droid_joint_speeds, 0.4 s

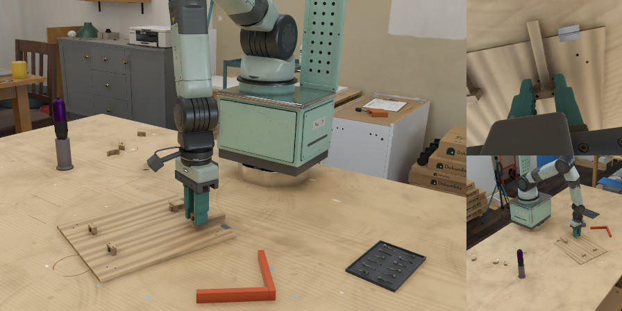R joints 1 53 12 120 -53 13 -102, 386 38 36, 0 0 -100, 32 95 0, 25. Camera 1094 614 485, -78 -53 -33, -57 82 2

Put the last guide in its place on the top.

[-0.02, 0.00, 0.00, 0.00, 0.00, 0.00, 0.01, 0.80]
